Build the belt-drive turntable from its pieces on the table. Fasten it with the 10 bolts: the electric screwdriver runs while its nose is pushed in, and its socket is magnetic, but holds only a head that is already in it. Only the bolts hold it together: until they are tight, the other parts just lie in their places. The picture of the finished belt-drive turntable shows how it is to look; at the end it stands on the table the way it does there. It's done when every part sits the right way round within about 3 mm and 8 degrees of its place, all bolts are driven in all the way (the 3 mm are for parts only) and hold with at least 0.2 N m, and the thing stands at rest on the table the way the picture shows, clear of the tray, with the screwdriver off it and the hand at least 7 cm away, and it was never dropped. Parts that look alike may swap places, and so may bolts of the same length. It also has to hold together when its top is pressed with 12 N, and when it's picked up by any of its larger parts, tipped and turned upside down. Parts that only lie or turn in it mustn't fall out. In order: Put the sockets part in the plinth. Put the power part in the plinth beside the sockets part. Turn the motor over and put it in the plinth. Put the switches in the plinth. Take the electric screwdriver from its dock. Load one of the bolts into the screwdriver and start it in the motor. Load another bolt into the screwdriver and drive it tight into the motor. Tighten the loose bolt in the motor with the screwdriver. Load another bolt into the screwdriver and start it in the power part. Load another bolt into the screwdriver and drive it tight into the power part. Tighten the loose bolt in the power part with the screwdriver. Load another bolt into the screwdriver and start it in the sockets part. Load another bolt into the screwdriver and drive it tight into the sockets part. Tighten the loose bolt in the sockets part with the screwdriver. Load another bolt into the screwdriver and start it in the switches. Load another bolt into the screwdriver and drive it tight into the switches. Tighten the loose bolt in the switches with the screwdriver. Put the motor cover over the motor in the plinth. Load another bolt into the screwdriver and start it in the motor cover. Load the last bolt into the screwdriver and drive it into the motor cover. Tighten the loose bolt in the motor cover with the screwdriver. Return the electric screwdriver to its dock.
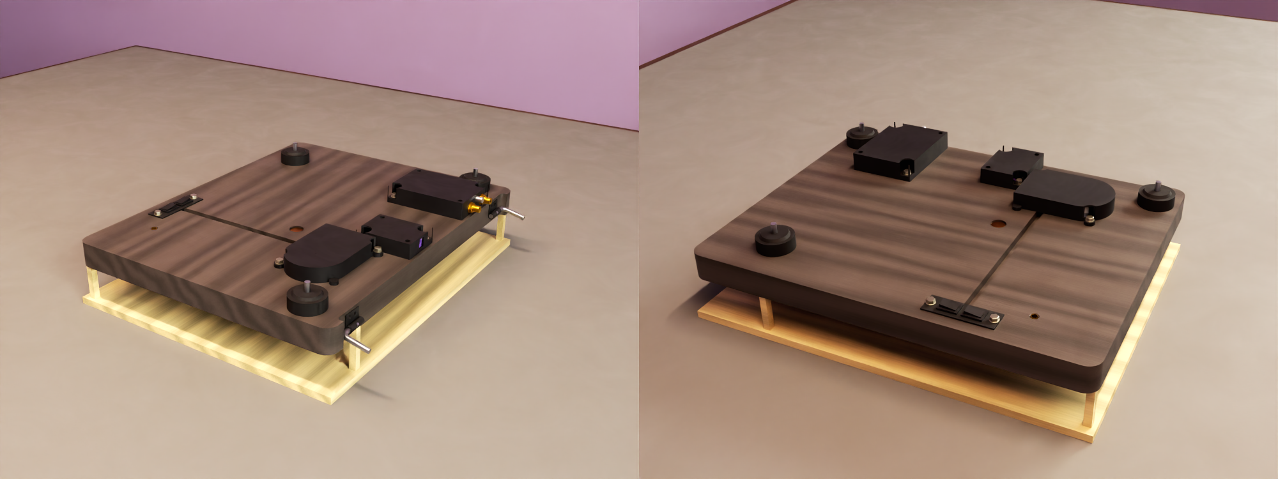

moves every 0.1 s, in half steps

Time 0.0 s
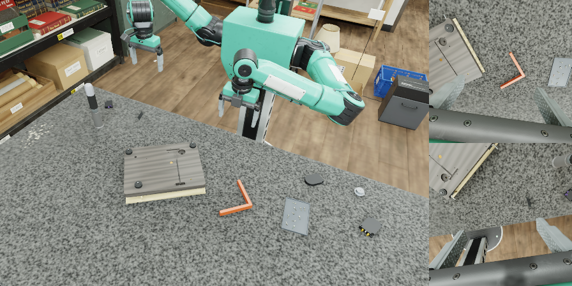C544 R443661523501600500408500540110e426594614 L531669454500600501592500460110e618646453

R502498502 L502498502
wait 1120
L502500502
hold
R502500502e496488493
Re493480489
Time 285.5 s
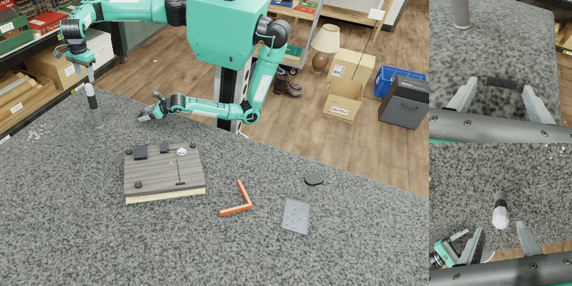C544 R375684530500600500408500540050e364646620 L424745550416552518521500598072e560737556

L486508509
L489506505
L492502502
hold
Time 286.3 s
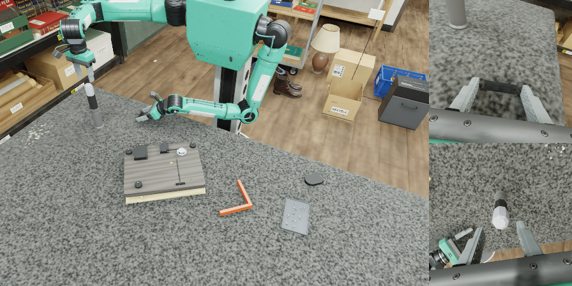C544 R375684530500600500408500540050e364646620 L421747550417552519522500598066e557737556

hold
hold
hold
hold
L502498502
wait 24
L498498502
L495498505502500500500
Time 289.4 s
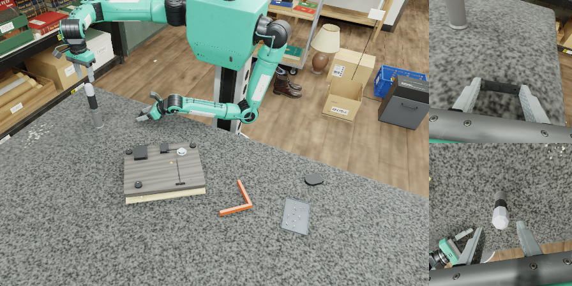C544 R375684530500600500408500540050e364646620 L421747551417552518522500598061e557737557

hold
hold
L502498500500498502486
hold
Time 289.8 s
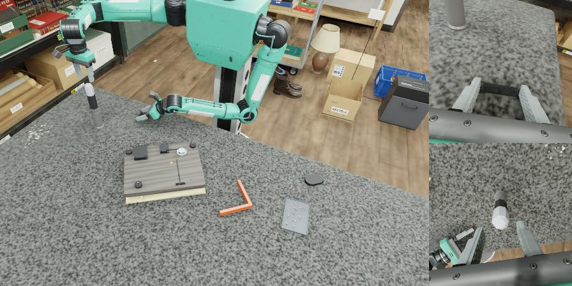C544 R375684530500600500408500540050e364646620 L420747551416552518521499598061e556736557

L502498502500500500500
hold
hold
L502498502500500500494
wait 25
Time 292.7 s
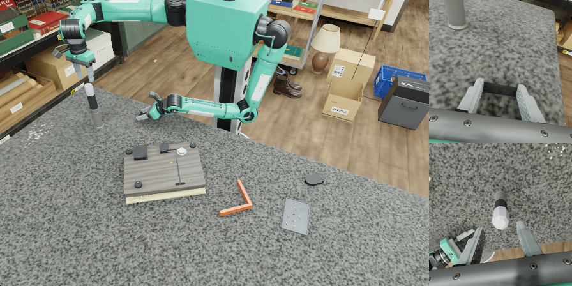C544 R375684530500600500408500540050e364646620 L420747551417552518521499598052e556737557

L502486500
L502470500
L507444494492504500500
L511422485482510500500e486488458
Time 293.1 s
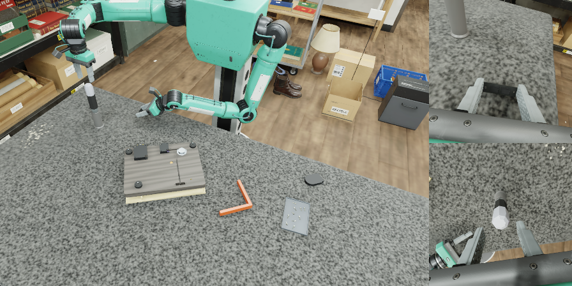C544 R375684530500600500408500540050e364646620 L421739550417553518523503597052e555736556

L521426466467522499500
L531450446450534497500
L538474434441542495500
L538486432439544495500
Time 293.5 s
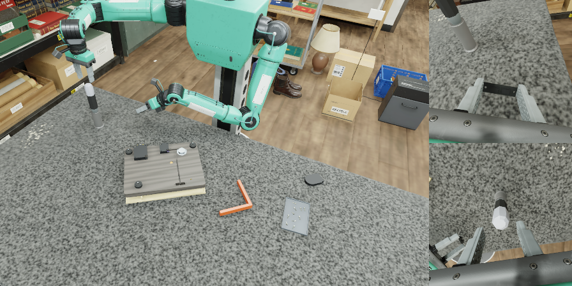C544 R375684529500600500408500540050e364645620 L427730538423561517546535582052e555731536

L536494432441546495500
L536496432443548494500e521442384
L538494432445550494500
L539492430446552496500
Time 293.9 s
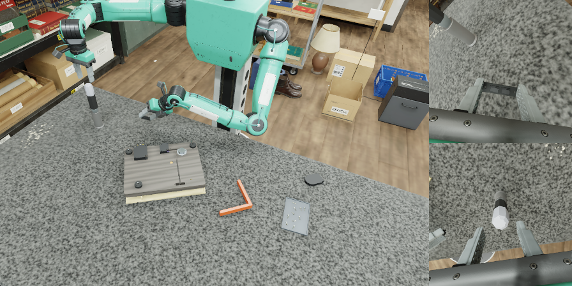C544 R375684530500600500408500540050e364645620 L434729524431571516570559541052e560719512

L539492430448554495500
L539492430449554493500
L540490431451556493500
L539490430451558493500e517426432
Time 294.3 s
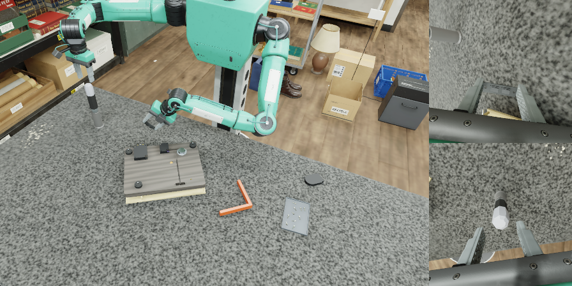C544 R375684530500600500408500540050e364645620 L442727509441579514578561488052e565706496

L540492431453558492500
L540494431455560492500
L540494433459562493500
L540494431459562493500
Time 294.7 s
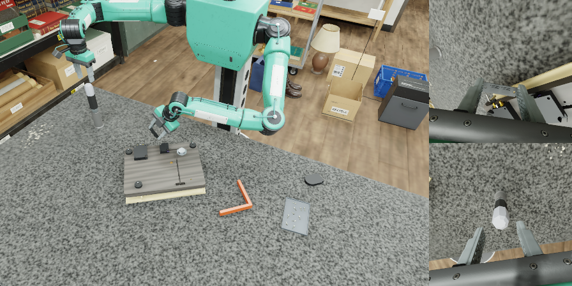C544 R375684530500600500408500540050e364645620 L449726496450585512567548443052e569692485

L540494431461564490500
L540492431463566490500
L540490431465566490500
L538490434467566489500
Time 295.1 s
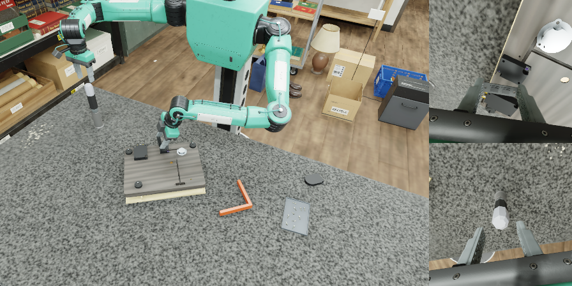C544 R375684530500600500408500540050e364645620 L458725480462592509529521407052e572681479

L536490434469568489500e499450480
L536492434471570490500
L538492432475570489500
L540494431477570487500
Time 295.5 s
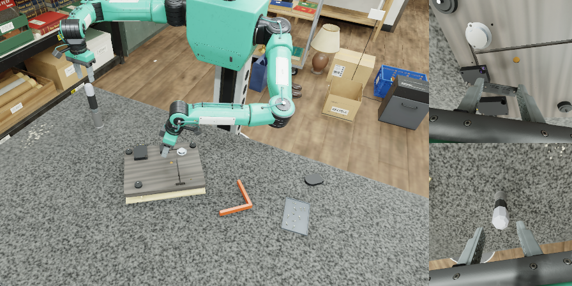C544 R375684530500600500408500540050e364645620 L464724467472596507486504401052e573672475

L540490431477570487500
L540490431479572488500
L540490431483572487500
L539494430485572487500e486466493
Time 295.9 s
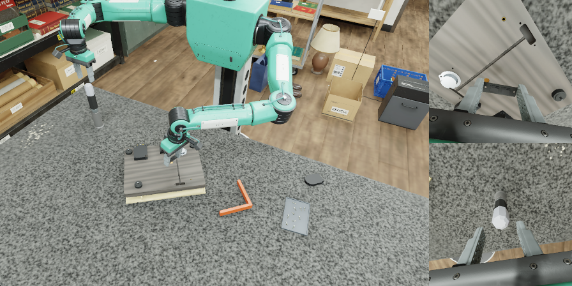C544 R375684530500600500408500540050e364645620 L472722453484599505439494421052e572665473

L540496431487572487500
L540496431489574486500
L535508439491566486500
L529522448493554489500
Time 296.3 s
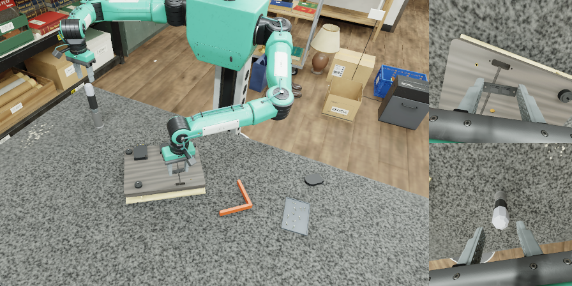C544 R375684530500600500408500540050e364645620 L481723437497600502406498466052e569660473

L521534466494536493500
L513534483497518497500
L507526494498508498500
L504520501
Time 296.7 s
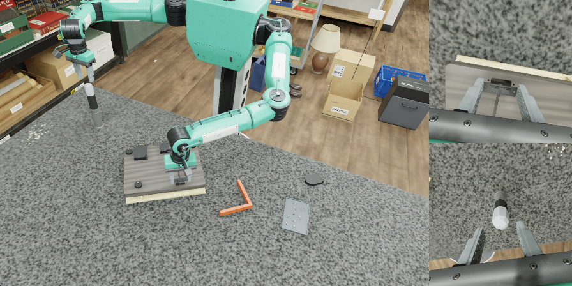C544 R375684530500600500408500540050e364645620 L483730434500600501402500479052e566662473

L502512502
L502508502
hold
hold
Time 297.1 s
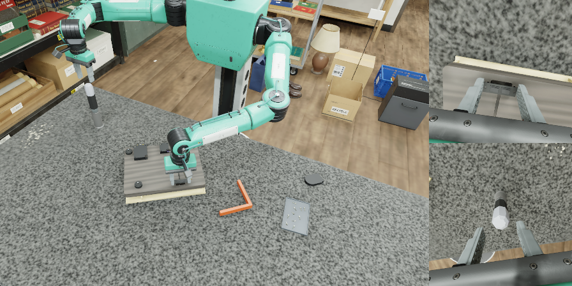C544 R375684530500600500408500540050e364645621 L483732434500600500402500479052e566663474

hold
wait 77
L502500502498500500500
L500500500496498499500
L502500500494498499500
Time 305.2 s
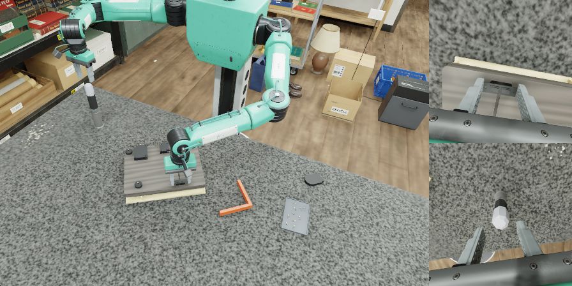C544 R375684530500600500408500540050e364645620 L482732434501600498402500478052e566663474

L500500502494500499500
L502502502494500499500
L502504502
L502504500
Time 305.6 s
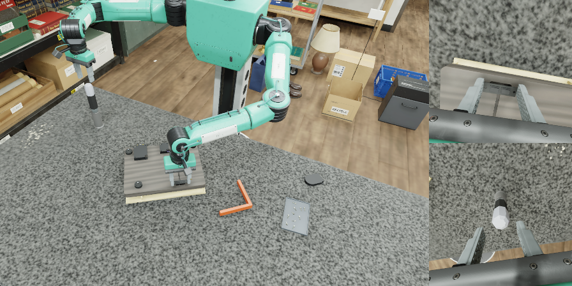C544 R375684530500600500408500540050e364645620 L482733434501600495402500478052e567663473

L502506500
L500506502
L501506504
L502506502
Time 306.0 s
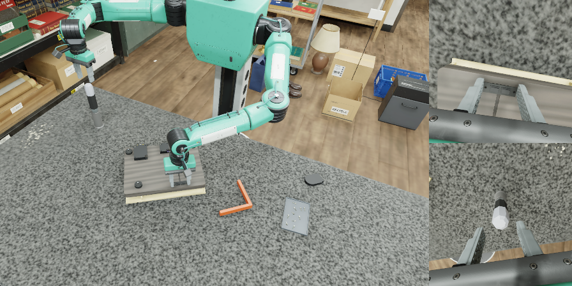C544 R375684530500600500408500540050e364645620 L482735434501600495402500478052e566664474

L502506502e492498500
L502504502
L502498502e495506503
hold
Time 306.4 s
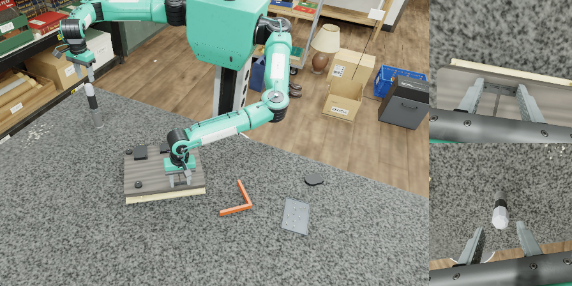C544 R375684530500600500408500540050e364645620 L482735434501600495402500478052e566664474

hold
hold
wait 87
L502498502500500500514
L502498502500500500510
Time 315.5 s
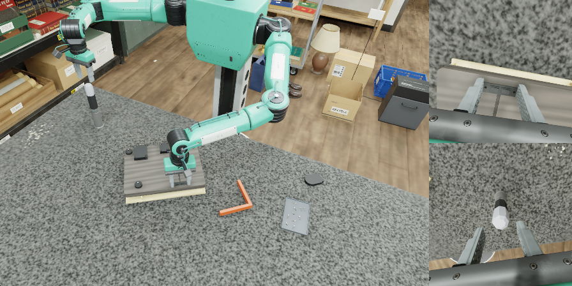C544 R375684530500600500408500540050e364645621 L482735434501600495402500478054e566664474

hold
hold
hold
hold
L502490502
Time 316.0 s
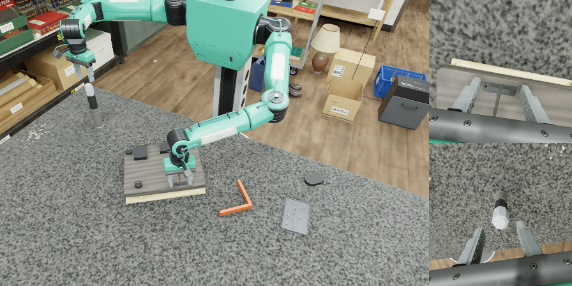C544 R375684530500600500408500540050e364645621 L482735434501600495402500478062e566664474

L502476502
L507456505
L516438509
L538440522
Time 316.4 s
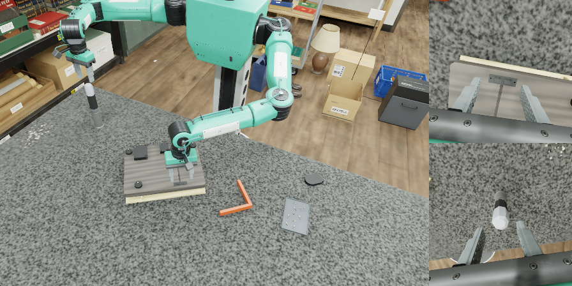C544 R375684530500600500408500540050e364645621 L484725435501600495402500478062e569661473

L565458543
L586476554
L593484557e599492502
L591488557
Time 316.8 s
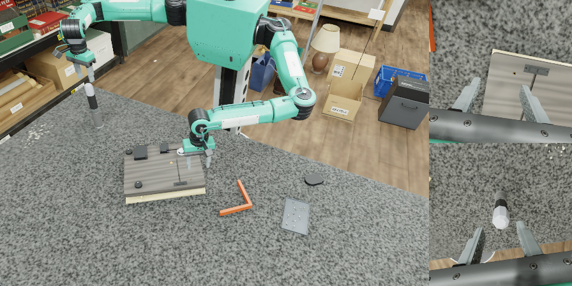C544 R375684530500600500408500540050e364645621 L501720446501600494402499478062e588658472

L589488558
L585490559
L580488556
L568488548
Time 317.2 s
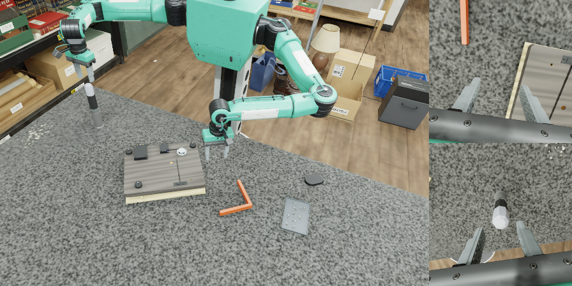C544 R375684530500600500408500540050e364645621 L518718457501600494402499478062e607657476

L551492534
L531496520
L514498509
hold
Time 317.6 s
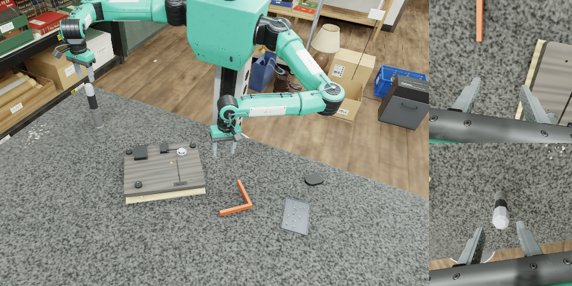C544 R375684530500600500408500540050e364645620 L523717460501600495402500478062e614657478

L500500502
hold
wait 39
R502500502500504500500
R502502502500512500500
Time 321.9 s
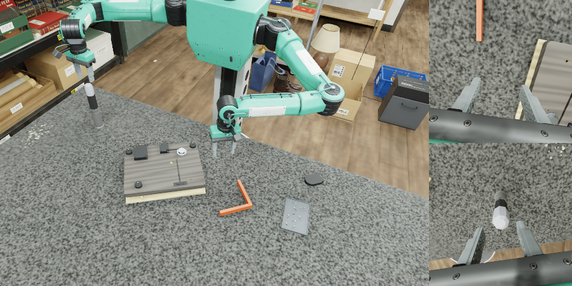C544 R375684530500600500409500541050e364645620 L523717461501600495402500478062e614657478

R503504503500520500500
R503504503500526500500
R503506503500528500500
R503506503500530500500
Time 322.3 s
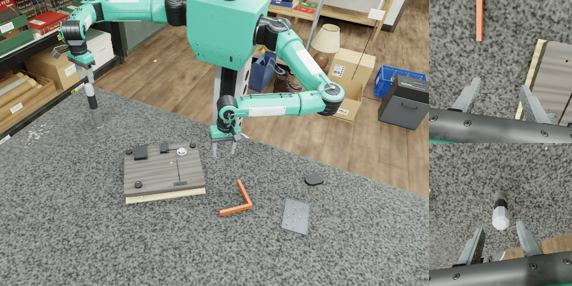C544 R375685530500600500417500556050e364646621 L523717461501600495402500478062e614657478

R503512503500530500500
R503524503500528500500
R503542503500522500500
R502560502
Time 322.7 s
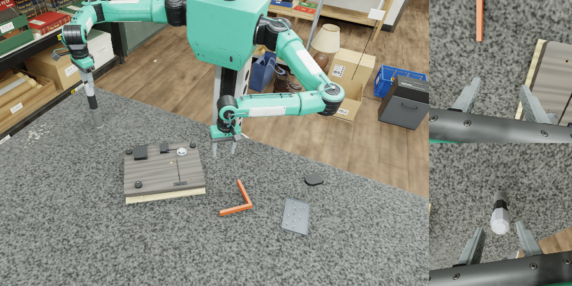C544 R375691530501600501429500571050e364647622 L523717461501600495402500478062e614657478

R500568502498502500503
R503566503
R503558503500500502493
R504544501
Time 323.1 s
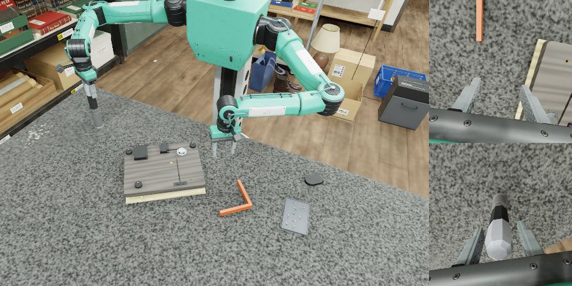C544 R375705531500600500430500572046e365651623 L523717461501600495402500478062e614657478

R503528497
hold
R502500502
R500498502500500500476
